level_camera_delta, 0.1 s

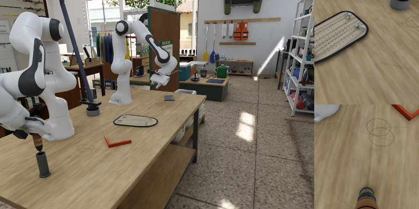R -524 394 823, 14 82 55, 97 0 -25, 33. L -29 406 1688, -60 69 -39, -54 0 84, 60. Camera 605, -1 32 95, 100 2 0

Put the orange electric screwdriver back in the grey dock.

R500511500500500500490 L500500500500500500500
